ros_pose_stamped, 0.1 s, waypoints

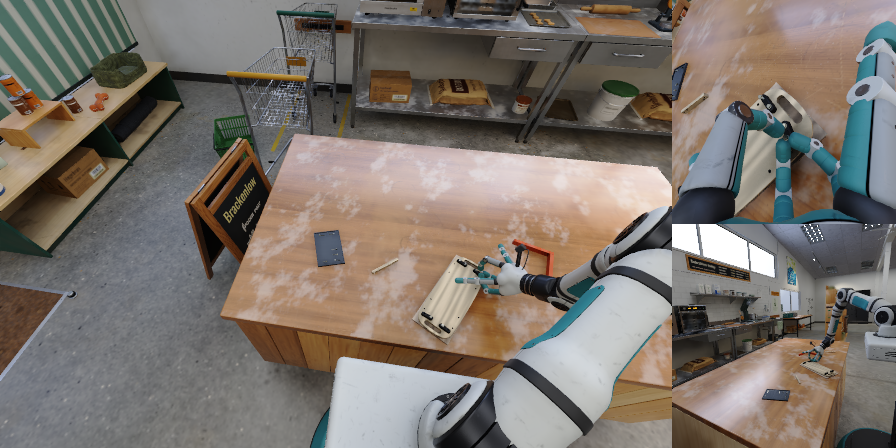R 567 -206 36, 55 54 -64, -46 -45 -77, 9, tips 0 -13 132, 111 -36 131, 8 11 133, -7 9 131, -109 -35 133. Base. Camera 17 196 900, 61 9 -78, 15 -99 0
pose: {position: {x: 0.5669, y: -0.2056, z: 0.0356}, orientation: {x: -0.835, y: 0.352, z: -0.164, w: 0.390}}
gripper: {position: 0.0092}
thumb: {thumb_x: 0.0000, thumb_y: -0.0131, thumb_z: 0.1324}
index: {index_x: 0.1107, index_y: -0.0358, index_z: 0.1313}
middle: {middle_x: 0.0080, middle_y: 0.0108, middle_z: 0.1326}
ring: {ring_x: -0.0073, ring_y: 0.0087, ring_z: 0.1314}
little: {little_x: -0.1089, little_y: -0.0351, little_z: 0.1329}
base: {forward: 0.0000, left: 0.0000, turn_left: 0.000}

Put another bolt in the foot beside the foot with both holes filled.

pose: {position: {x: 0.5658, y: -0.2064, z: 0.0360}, orientation: {x: -0.836, y: 0.348, z: -0.163, w: 0.391}}
gripper: {position: 0.0167}
thumb: {thumb_x: 0.0000, thumb_y: -0.0151, thumb_z: 0.1324}
index: {index_x: 0.1128, index_y: -0.0363, index_z: 0.1287}
middle: {middle_x: 0.0090, middle_y: 0.0126, middle_z: 0.1325}
ring: {ring_x: -0.0104, ring_y: 0.0160, ring_z: 0.1342}
little: {little_x: -0.1109, little_y: -0.0361, little_z: 0.1309}
base: {forward: -0.0001, left: -0.0002, turn_left: 0.000}
